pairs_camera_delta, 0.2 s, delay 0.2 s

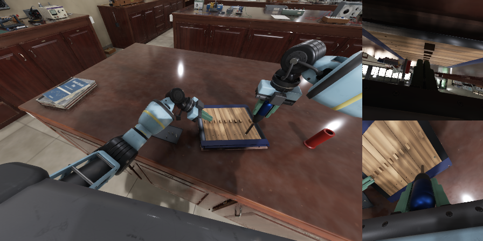R 316 -31 474, 0 65 76, 93 28 -23, 35. L 142 -11 605, 82 43 38, 10 -76 64, 2. Base. Head 12 50. Camera 521, 0 -65 -76

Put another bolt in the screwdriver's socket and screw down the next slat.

R: position x=+0 y=+3 z=+4 rotation rx=+0.1 ry=+0.0 rz=+0.0 grip=-10 | L: position x=+0 y=+0 z=+0 grip=+1 | base forward=+0 left=+0 turn_left=+0.0
